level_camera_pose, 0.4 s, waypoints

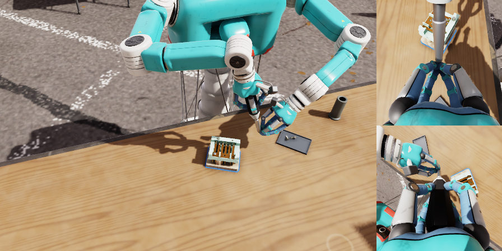R 202 676 736, 32 94 11, -94 33 -5, 27, tips 0 -20 123, 21 0 123, 0 20 122, -19 0 122. L 264 822 759, -66 72 -21, -71 -50 49, 0, tips 0 5 123, 6 0 123, 0 -5 124, -6 0 123. Base. Camera 922, 1 72 69, 100 -1 0
R551669434532594511406533495027t500500500i500500500m500500500r500500500 L566705440434572479429450549000t500500500i500500500m500500500r500500500 B500500500

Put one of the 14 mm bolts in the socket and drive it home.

R550669434532594511427532440012t501524486i466496477m506472483r529495482 Lt500476481i467500470m500534470r534500470
